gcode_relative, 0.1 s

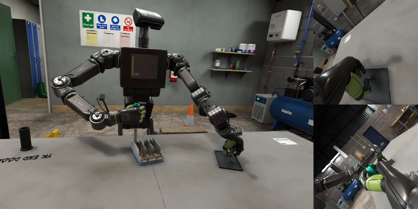R 380 -34 199, -67 73 9, 74 66 14, 0, tips 35 64 103, 20 38 68, 6 36 67, -9 33 63, -22 31 60. L 585 334 24, 0 0 -100, 17 -99 0, 7, tips 17 -31 106, 18 -63 108, 7 -44 74, -10 -40 66, -21 -39 60. Base. Camera 1237 -176 441, -94 22 -25, 21 98 6

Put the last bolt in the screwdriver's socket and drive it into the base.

T2 G91 G1 X0.0 Y0.0 Z0.0 A0.0 B0.0 C0.0 S7.2
